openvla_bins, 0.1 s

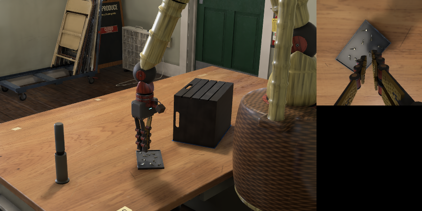R -50 146 1676, -1 94 34, -67 25 -70, 12. Base. Camera 778, 1 -94 -34

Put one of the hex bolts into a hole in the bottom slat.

129 129 129 128 128 128 23 128 128 128
